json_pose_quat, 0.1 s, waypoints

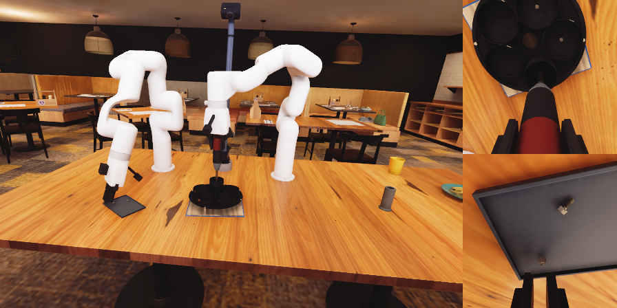R 472 -392 44, 24 -24 -94, 71 71 0, 11. L 324 5 234, -3 2 -100, -26 -97 -1, 37. Camera 1243 126 488, -95 -6 -30, -8 100 4
{"right": {"position": [0.472, -0.392, 0.044], "rotation": [0.159, 0.377, 0.910, -0.065], "gripper": 0.011}, "left": {"position": [0.324, 0.005, 0.234], "rotation": [0.008, -0.991, 0.130, 0.017], "gripper": 0.037}}

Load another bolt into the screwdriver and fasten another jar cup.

{"right": {"position": [0.473, -0.392, 0.044]}, "left": {"position": [0.324, 0.006, 0.235], "rotation": [0.009, -0.991, 0.134, 0.017], "gripper": 0.000}}
